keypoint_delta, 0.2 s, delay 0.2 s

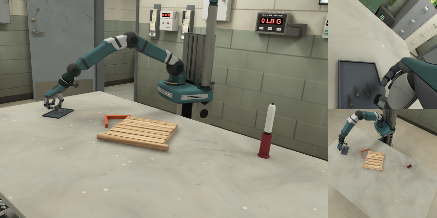R -556 484 1459, -1 100 2, -88 0 -48, 0, tips 18 39 105, 19 55 107, 6 43 71. Base. Camera 501, 2 29 96, 100 -6 0

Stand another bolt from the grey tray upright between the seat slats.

R502502498500500500500500500t500497501i499502501m500500503 B500500500
